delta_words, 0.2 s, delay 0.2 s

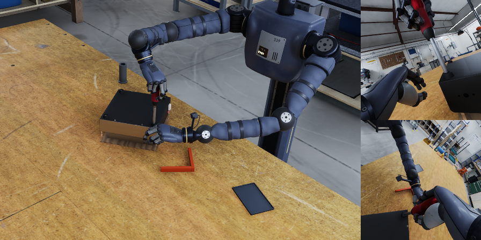R -38 895 1531, -4 100 4, 70 6 -71, 22, tips 16 28 124, 23 64 124, 7 66 124, -10 43 56, -22 42 51. L -56 1053 1448, -75 65 9, 65 72 24, 9, tips 15 -35 124, 23 -59 125, 6 -59 125, -10 -40 66, -21 -39 59. Base. Camera 1152, 4 55 84, 100 -6 0

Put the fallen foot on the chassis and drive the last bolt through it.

R right 1 near 1 cw 16 close 15t502519494i498490497m500493497r500500500l500500500 L right 0 open 1t500500500i500500500m500500500r500499499l500500500 B500500500
